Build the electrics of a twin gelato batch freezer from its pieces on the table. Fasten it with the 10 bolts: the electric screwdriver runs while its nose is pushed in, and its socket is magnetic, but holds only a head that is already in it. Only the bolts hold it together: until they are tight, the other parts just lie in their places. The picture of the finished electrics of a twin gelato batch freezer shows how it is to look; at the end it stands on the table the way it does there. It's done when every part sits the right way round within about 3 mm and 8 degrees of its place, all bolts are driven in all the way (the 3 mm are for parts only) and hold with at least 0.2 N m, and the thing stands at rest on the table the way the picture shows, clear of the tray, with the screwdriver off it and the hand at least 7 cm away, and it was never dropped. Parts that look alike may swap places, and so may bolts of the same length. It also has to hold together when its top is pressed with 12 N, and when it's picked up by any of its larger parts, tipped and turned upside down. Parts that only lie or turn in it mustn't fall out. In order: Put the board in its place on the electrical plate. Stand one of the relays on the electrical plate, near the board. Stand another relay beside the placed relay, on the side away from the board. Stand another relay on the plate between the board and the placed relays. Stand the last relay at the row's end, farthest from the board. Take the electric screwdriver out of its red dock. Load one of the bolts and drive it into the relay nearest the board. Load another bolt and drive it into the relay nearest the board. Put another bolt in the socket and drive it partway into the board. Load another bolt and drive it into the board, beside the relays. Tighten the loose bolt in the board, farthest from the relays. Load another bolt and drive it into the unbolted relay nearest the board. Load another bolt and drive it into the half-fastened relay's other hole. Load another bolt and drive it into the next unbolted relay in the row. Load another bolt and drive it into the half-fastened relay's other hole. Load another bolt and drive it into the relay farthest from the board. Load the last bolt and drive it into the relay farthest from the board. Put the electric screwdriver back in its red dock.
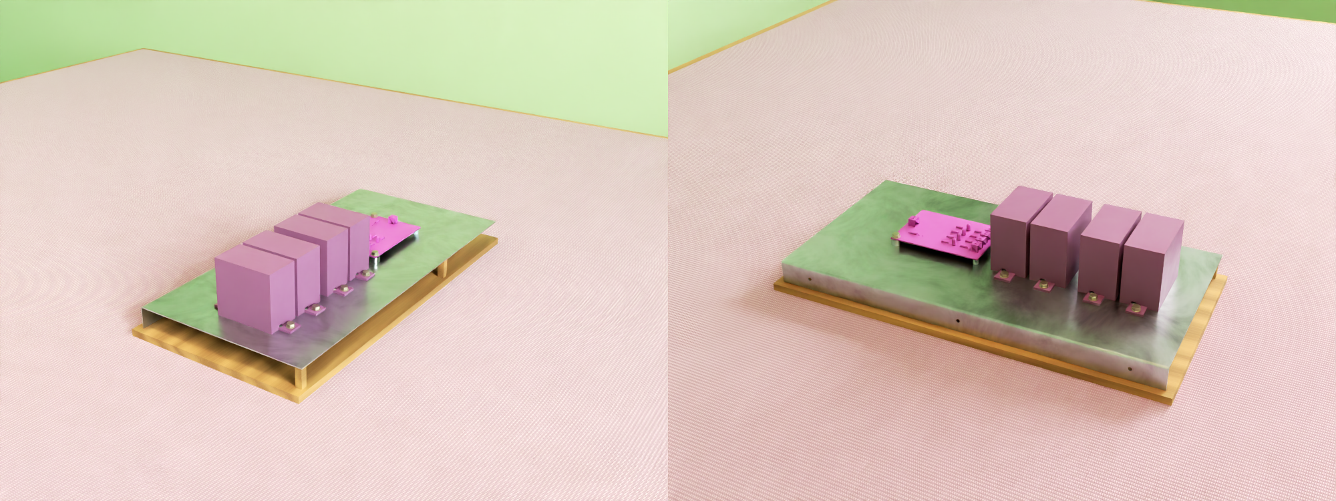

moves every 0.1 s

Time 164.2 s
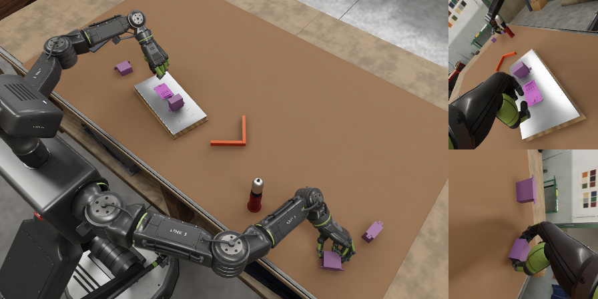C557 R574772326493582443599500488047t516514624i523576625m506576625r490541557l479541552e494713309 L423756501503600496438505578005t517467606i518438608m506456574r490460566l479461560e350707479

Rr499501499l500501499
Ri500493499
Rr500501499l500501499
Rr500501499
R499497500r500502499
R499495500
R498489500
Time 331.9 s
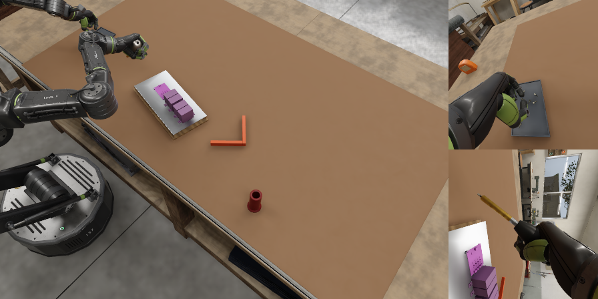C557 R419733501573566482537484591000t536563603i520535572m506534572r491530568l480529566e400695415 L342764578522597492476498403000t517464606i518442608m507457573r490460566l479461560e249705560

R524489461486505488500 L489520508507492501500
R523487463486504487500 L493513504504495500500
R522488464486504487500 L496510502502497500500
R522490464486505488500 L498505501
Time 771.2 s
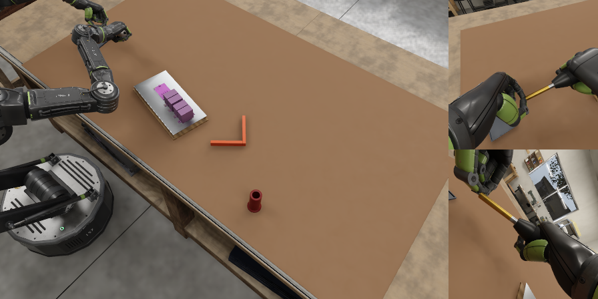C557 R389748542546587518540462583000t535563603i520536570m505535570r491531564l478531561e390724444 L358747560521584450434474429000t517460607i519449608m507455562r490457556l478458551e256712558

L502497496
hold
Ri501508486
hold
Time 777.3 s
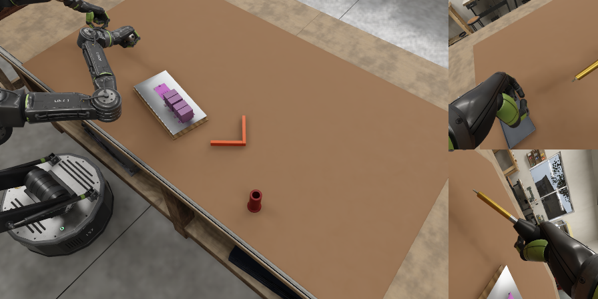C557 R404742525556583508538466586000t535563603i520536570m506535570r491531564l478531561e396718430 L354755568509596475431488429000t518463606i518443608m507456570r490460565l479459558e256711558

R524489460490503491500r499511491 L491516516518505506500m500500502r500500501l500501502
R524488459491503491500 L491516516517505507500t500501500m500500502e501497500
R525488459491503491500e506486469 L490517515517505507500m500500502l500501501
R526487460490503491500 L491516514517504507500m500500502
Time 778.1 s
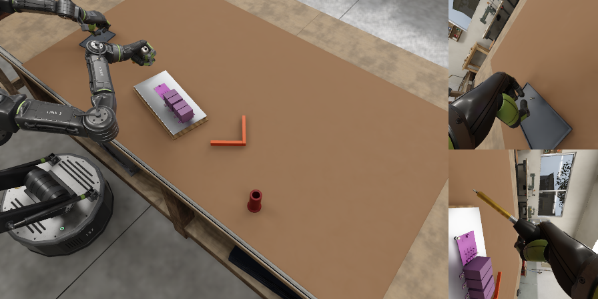C557 R428732490577561481537481591000t535563603i520536570m506535570r491531564l478531561e399710404 L347770581491598517423504436000t517464606i518442608m507456574r490460566l479461560e256713557

R524488460490503490500e496490470 L498509502503500501500
R523488459490503490500 L498504501
R523488459489503489500
R523489458488503489500
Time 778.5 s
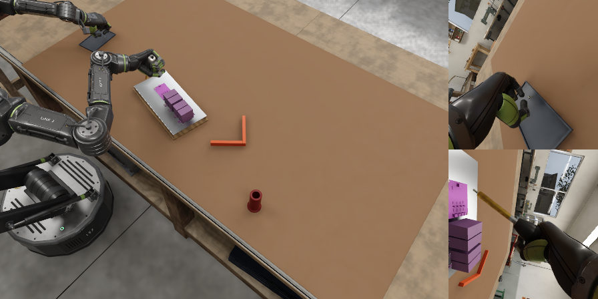C557 R440727472585543469539489592000t535563603i520536570m506535570r491531564l478531561e397706390 L347772582490598519423504436000t517464606i518442608m507456574r490460566l479461560e257714557

R524490458489504489500
R525490458489504489500
R525491459488503489500r499510490
R523495461488503489500l501510490
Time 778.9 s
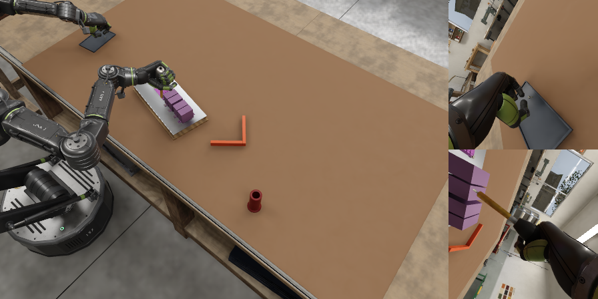C557 R450724455588524460542497591000t535563603i520536570m506535570r491531564l478531561e392704378 L347772582490598519423504436000t517464606i518442608m507456574r490460566l479461560e257714557

R521500465490503489500m499508488
R516507475492502491500
R511513484494501494500
R506518494496501497500
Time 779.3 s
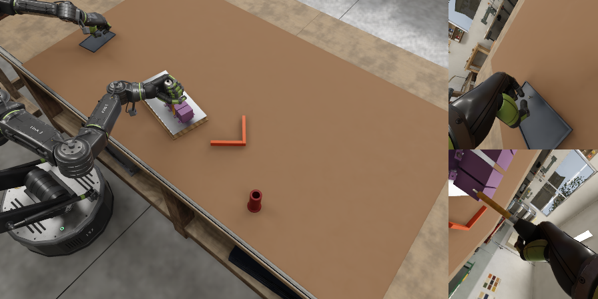C557 R459727443589506455545504589000t535563603i520536570m505535570r491531564l478531561e389704372 L347772582490598519423504436000t517464606i518442608m507456574r490460566l479461560e257714557

R502519501498501498500
R500515504
R499510502
R499504501500500500500
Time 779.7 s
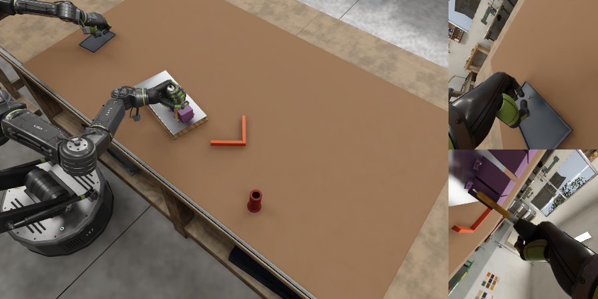C557 R459733444589503454546504589000t535563603i520536570m505535570r491531564l478531561e390706374 L347772582490598519423504436000t517464606i518442608m507456574r490460566l479461560e257714557

hold
Rm500508487
hold
hold
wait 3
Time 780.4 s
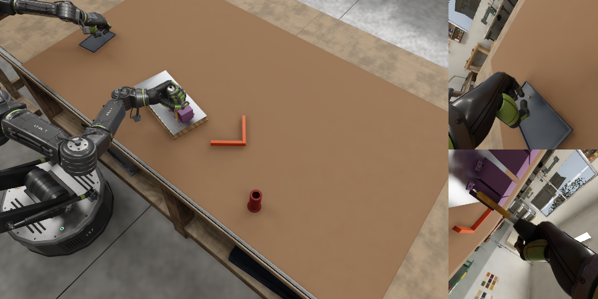C557 R459734445589503454546504589000t535563603i520536570m505535569r491531564l478531561e390706375 L347772582490598519423504436000t517464606i518442608m507456574r490460566l479461560e256714557

hold
hold
Rm500508488
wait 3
Rr498510491
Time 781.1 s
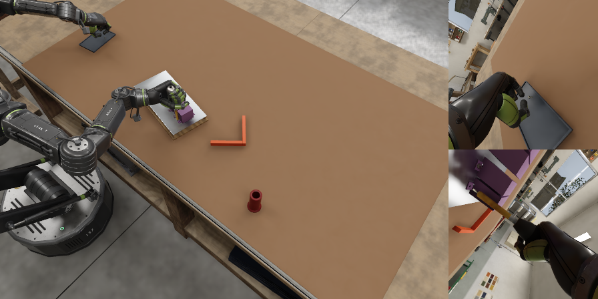C557 R459734445589503454546504589000t535563603i520536570m506535570r491531564l478531561e390706375 L347772582490598519423504436000t517464606i518442608m507456574r490460566l479461560e257714557

hold
hold
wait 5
Rm499508488r499510491
Rl500509490
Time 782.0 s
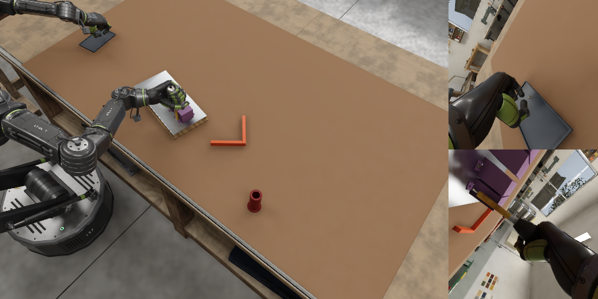C557 R459734445589503454546504589000t535563603i520536570m505535570r491531564l478531561e390706375 L347772582490598519423504436000t517464606i518442608m507456574r490460566l479461560e257714557

hold
hold
hold
Rm500508488l501509490
hold
hold
Rr499510490
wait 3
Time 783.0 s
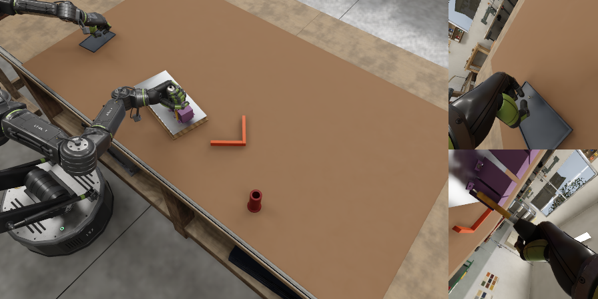C557 R459734445589503454546504589000t535563603i520536570m505535569r491531564l478531561e390706375 L347772582490598519423504436000t517464606i518442608m507456574r490460566l479461560e257714557

hold
hold
Rl502510490
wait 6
Rl501509490
R499499500
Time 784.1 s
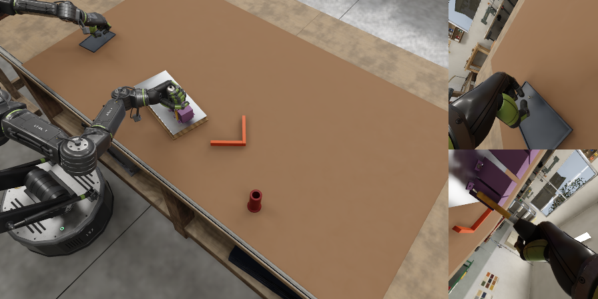C557 R459734445589503454546504589000t535563603i520536570m505535569r491531564l478531561e390706375 L347772582490598519423504436000t517464606i518442608m507456574r490460566l479461560e257714557

R500500500
R500501500
R500501501r499511491
R500501501
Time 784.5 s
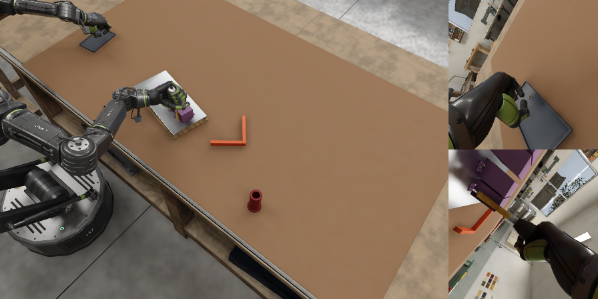C557 R460735445589503454546504589000t535563603i520536570m505535570r491531564l478531561e391707375 L347772582490598519423504436000t517464606i518442608m507456574r490460566l479461560e257714557

R500501500
R499500500
R499500500
hold
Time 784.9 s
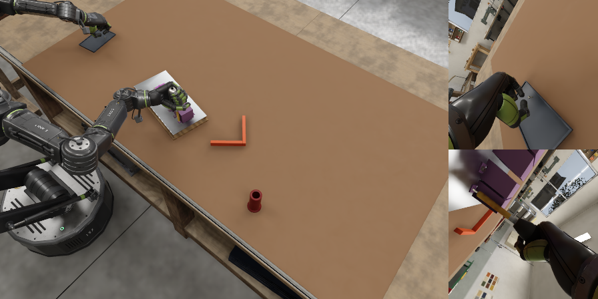C557 R460736445589503454546504589000t535563603i520536570m505535570r491531565l478531561e391707376 L347772582490598519423504436000t517464606i518442608m507456574r490460566l479461560e257714557

R499500500
R500501499
R500501499
R500501499
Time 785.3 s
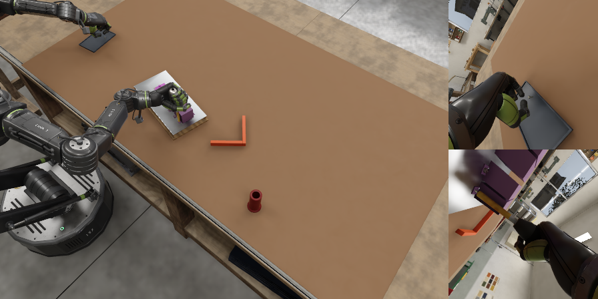C557 R461737445589503454546504589000t535563603i520536570m505535570r491531565l478531561e391707376 L347772582490598519423504436000t517464606i518442608m507456574r490460566l479461560e257714557

R500501499r499510490
hold
R499501499e501497502
hold
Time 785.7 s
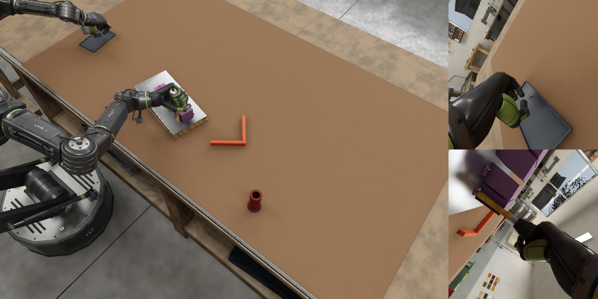C557 R461738445589504454546504589000t535563603i520536570m505535569r491531564l478531561e391707376 L347772582490598519423504436000t517464606i518442608m507456574r490460566l479461560e257714557

hold
Rm500508489
hold
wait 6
R499501500
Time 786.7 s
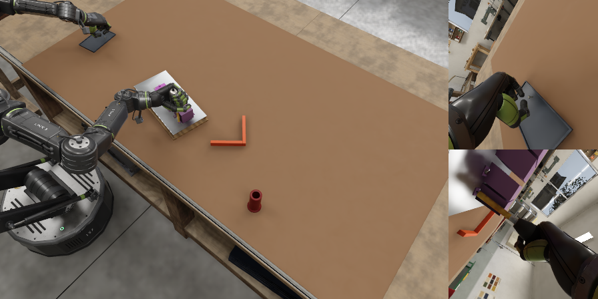C557 R461738445589505454546504589000t535563603i520536570m506535570r491531564l478531561e391706376 L347772582490598519423504436000t517464606i518442608m507456574r490460566l479461560e257714557

R499502500
R498503500
R498504500
R498504500
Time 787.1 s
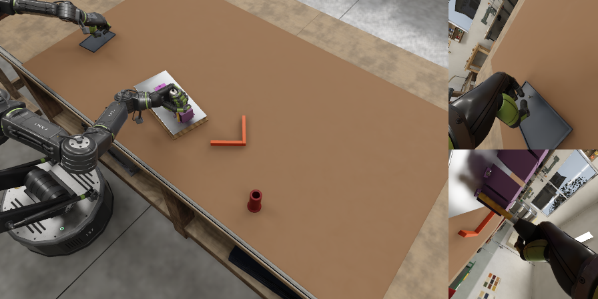C557 R461739445589505454546504589000t535563603i520536570m506535570r491531564l478531561e391707376 L347772582490598519423504436000t517464606i518442608m507456574r490460566l479461560e257714557

hold
R498503501
hold
hold
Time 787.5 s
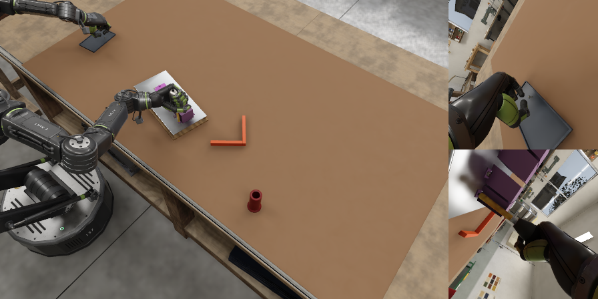C557 R461739445589505454546504589000t535563603i520536570m506535570r491531564l478531561e391707376 L347772582490598519423504436000t517464606i518442608m507456574r490460566l479461560e257714557

hold
R498503500m499508488
hold
Ri502507486
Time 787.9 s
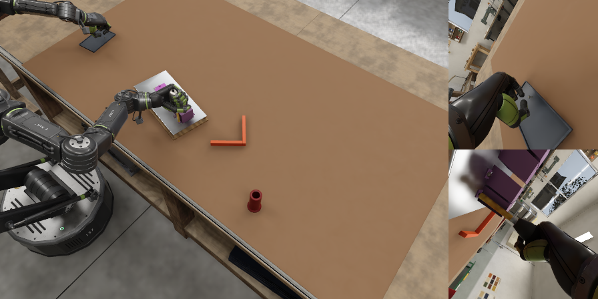C557 R461739445589505454546504589000t535563603i520536570m505535570r491531564l478531561e391707376 L347772582490598519423504436000t517464606i518442608m507456574r490460566l479461560e257714557

Rm500508488
hold
Rr498510490
hold
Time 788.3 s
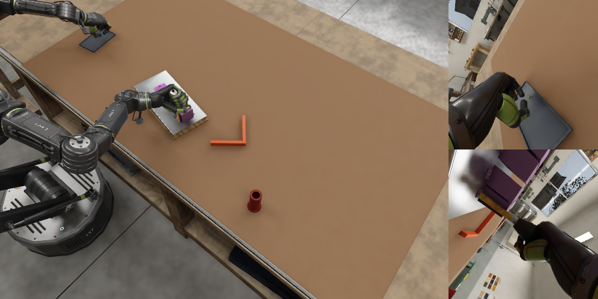C557 R461739445589505454546504589000t535563603i520536570m505535570r491531564l478531561e391707376 L347772582490598519423504436000t517464606i518442608m507456574r490460566l479461560e257714557

hold
R498503500
Rl500509490
hold
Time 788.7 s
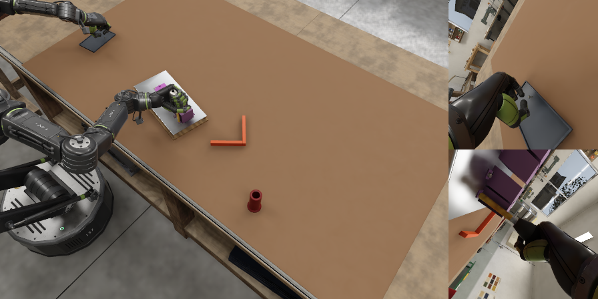C557 R461739445589505454546504589000t535563603i520536570m505535570r490531564l478531561e391707376 L347772582490598519423504436000t517464606i518442608m507456574r490460566l479461560e257714557

Rr499510490l501509490
Ri501508487
hold
R498503500
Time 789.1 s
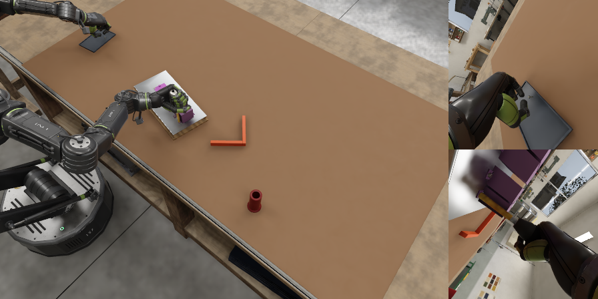C557 R461739445589505454546504589000t535563603i520536570m505535570r491531564l478531561e391707376 L347772582490598519423504436000t517464606i518442608m507456574r490460566l479461560e257714557

hold
hold
hold
hold
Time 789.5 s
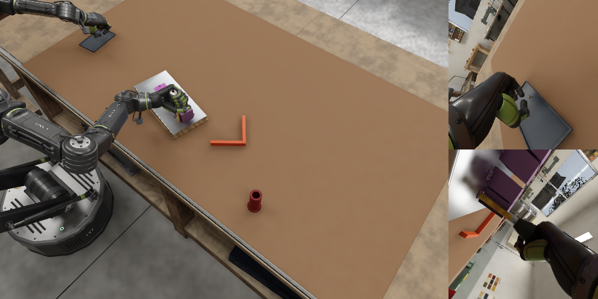C557 R461739445589505454545504589000t535563603i520536570m505535570r491531564l478531561e391707376 L347772582490598519423504436000t517464606i518442608m507456574r490460566l479461560e257714557

hold
hold
hold
Rr500510491
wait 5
Rr499510490l502509489
hold
hold
Ri501507486
R498501501
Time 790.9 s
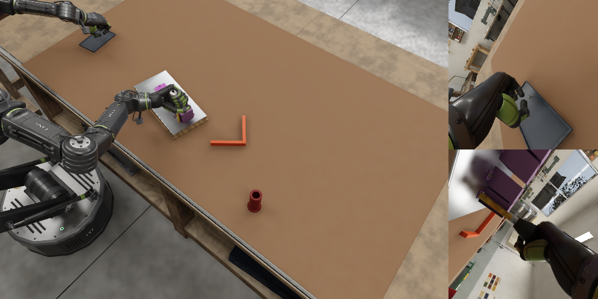C557 R461739445589505454546504589000t535563603i520536570m505535570r491531564l478531560e391707377 L347772582490598519423504436000t517464606i518442608m507456574r490460566l479461560e257714557

R498499501
R497496501r498510491
R497492501m500508488
R496486500l501510490
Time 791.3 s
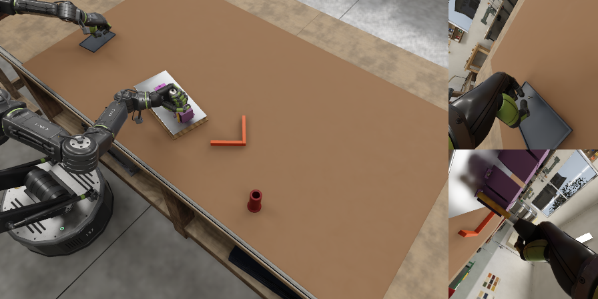C557 R460738445589504454546505589000t535563603i520536570m506535570r491531564l478531560e391707376 L347772582490598519423504436000t517464606i518442608m507456574r490460566l479461560e257714557

R496477499
R496471498
R497472498
R499478498
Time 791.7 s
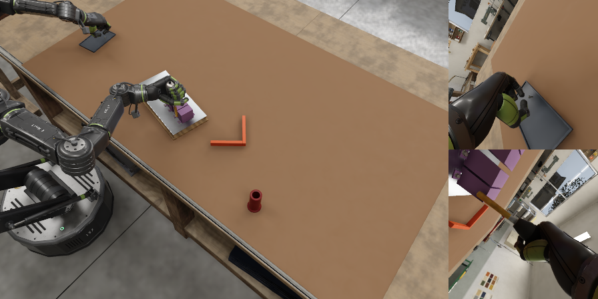C557 R460727444589503454546504589000t535563603i520536570m506535570r491531564l478531561e390704374 L347772582490598519423504436000t517464606i518442608m507456574r490460566l479461560e256714557

R499485499
R499492499
hold
hold
Rr499510490
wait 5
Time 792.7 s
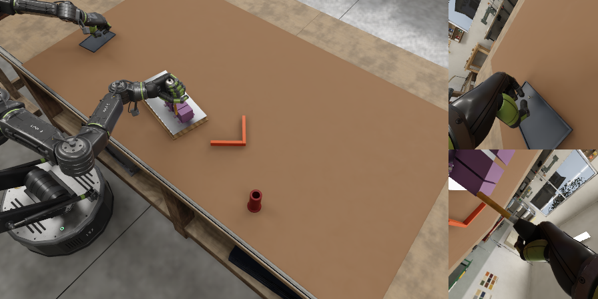C557 R460725444589503454546504589000t535563603i520536570m506535570r491531564l478531561e389704373 L347772582490598519423504436000t517464606i518442608m507456574r490460566l479461560e257714557

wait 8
Rl501510491
hold
hold
hold
hold
hold
hold
Rl501509490
hold
hold
hold
hold
hold
hold
Rm499508487
hold
hold
Rr500511491
hold
hold
L500499499
Ri500508487r499510490 L500500499
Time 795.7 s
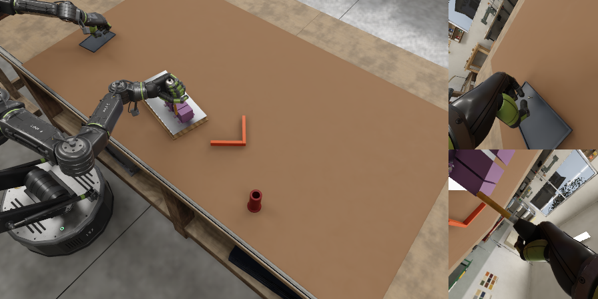C557 R460725444589503454546504589000t535563603i520536570m505535570r492531565l478531561e389704373 L348772582490598519423504436000t517464606i518442608m507456574r490460566l479461560e257714557

L501502500
Rm500508488 L502502500
Rt499503498r498510490 L502502499
Ri501508487 L502503498500499500500
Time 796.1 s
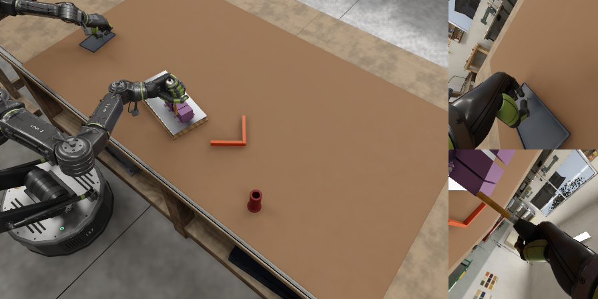C557 R460725444589503454546504589000t535563603i519536570m505535570r491531564l478531561e389704373 L349773581490598519423504436000t517464606i518442608m507456574r490460566l479461560e258715557

Rt499504497 L502503498
L502503498
Rt499504497 L501503499
Rt499505498 L500503499
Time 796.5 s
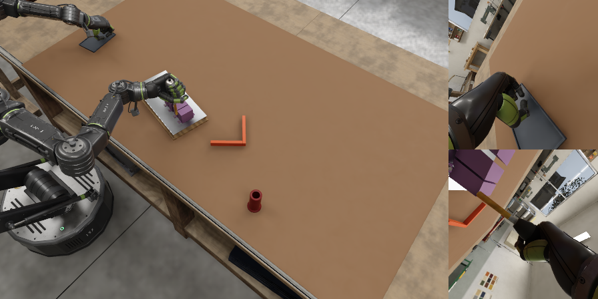C557 R460725444589503454546504589000t535564602i519536570m505535570r491531564l478531561e389704373 L350775581490598519424504435000t517464606i518442608m507456574r490460566l479461560e260716556

L499502500
L499502500
Rt498505497l501509489 L499502500
L499502499
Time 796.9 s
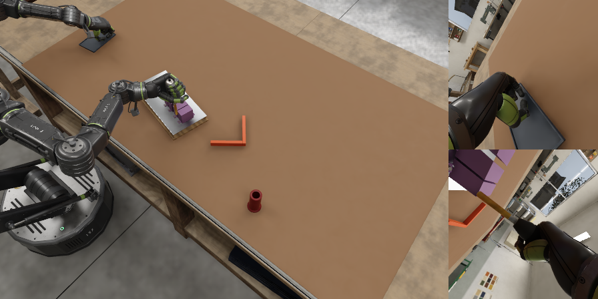C557 R460725444589503454546504589000t535564603i519536570m505535570r491531564l478531561e389704373 L350777581490598519424504435000t517464606i518442608m507456574r490460566l479461560e260717555

Rt498506496i502507486 L499502499
L499502500
Rt499504497 L499502500
Rt499502499 L499499500
Rr499510491
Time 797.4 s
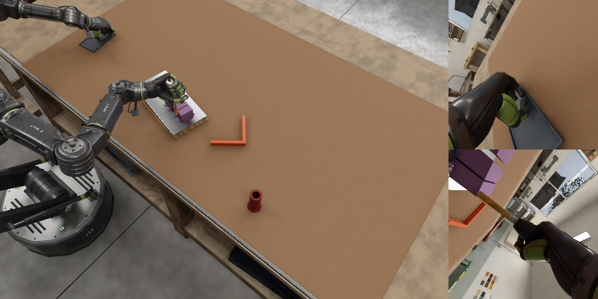C557 R460725444589503454546504589000t535563603i520536570m505535569r491531564l478531560e389704373 L350777581490598519424504435000t517464606i518442608m507456574r490460566l479461560e260717555

Rt499502499
Rl501510490 Li500499500
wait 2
Li500499501
L497499501
Ri501508487 L495499502i499499501
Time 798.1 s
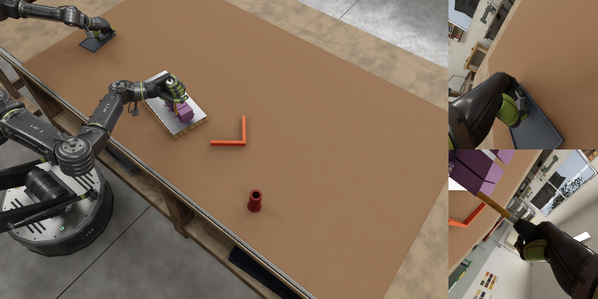C557 R460725444589503454546504589000t535563603i520536570m505535569r491531564l478531561e389704373 L350777581490598519424504435000t517464606i519441608m507456574r490460566l479461560e260717555

L495500501
L495500500
L496501499
L496503499
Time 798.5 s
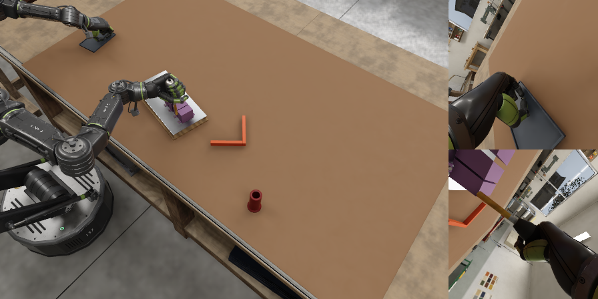C557 R460725444589503454546504589000t535563603i520536570m505535570r491531564l478531561e389704373 L349777581490598519424505436001t517464606i518441608m507456574r490460566l479461560e259717556

L497504499
Li500501501
hold
Lt500499500i500502500
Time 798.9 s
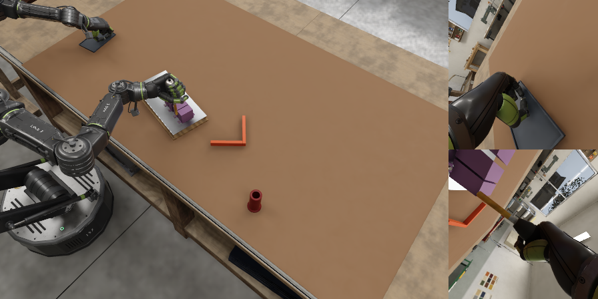C557 R460725444589503454546504589000t535563603i520536570m505535570r491531564l478531561e389704373 L349777581490598519424505435000t517464606i518441607m507456574r490460566l479461560e258717556

Lt501496498i501504498m500500497r500500497l500500497
Ll501500497
Rl502510491 Lm500500497r500500497
Lm500500497r500500497l501499498
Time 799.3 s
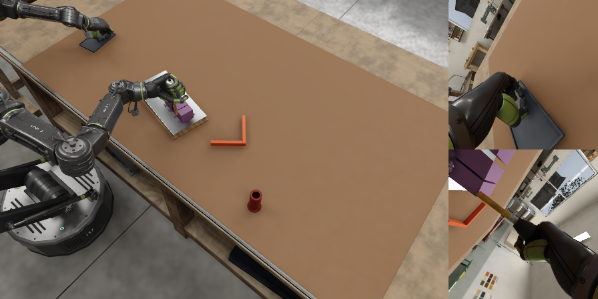C557 R460725444589503454546504589000t535563603i520536570m505535570r491531564l478531561e389704373 L348778581490598519424505435000t518461604i519444606m507456571r490460563l479461557e258717556

Lm500500497l500500498
Ri500507486r499510490 Lt500498500i500502500m500500497r500500497l500500498
Rl501509490 Lm500500497r500500497l500500498
Lm500500497l500499498
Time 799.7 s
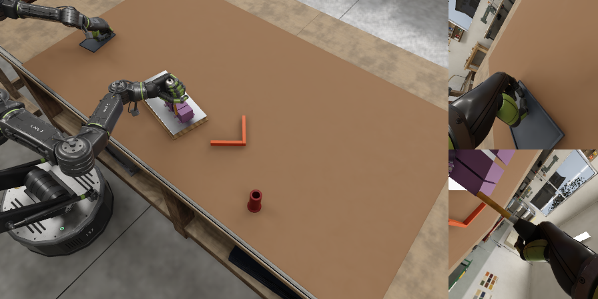C557 R460725444589503454546504589000t535563603i519536570m505535570r491531565l478531561e389704373 L348778581490598519424505435000t518461605i519444606m507456566r490460559l479460554e258717556

Lm500500497r500499498l500499498
Rt499503498 Li500503500r500499498l500499498
Lm500499498
Rt498504498i501507486 Lt500498499r499499499l500499499
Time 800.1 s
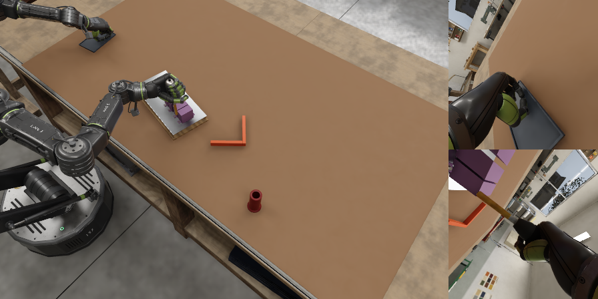C557 R460725444589503454546504589000t535563603i519536570m505535570r491531564l478531561e389704373 L348777581490598519424505435000t518461605i519444606m507456563r490459557l479459552e258717556

Lt500497499
Rt498505497 Lr500499499
Rt499503498 Lr500498499
Rt499502499l501509490
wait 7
Ri502507486
hold
hold
Rt499502499
hold
Rm500508489
hold
hold
Ri501508486
hold
hold
hold
hold
hold
Rm499508488
Rl500509490
hold
hold
Ri501508486l501509490
Rm500508488 Li501504499
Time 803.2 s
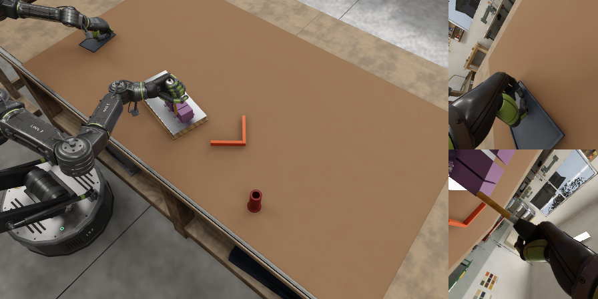C557 R460725444589503454546504589000t535563603i520536570m505535570r491531564l478531561e389704373 L348777581490598519424505435000t518461605i519444606m507455563r490457556l478458551e258717556

L498501500t500496499
L498500500
L498498500
L498495499t500497499i500503499
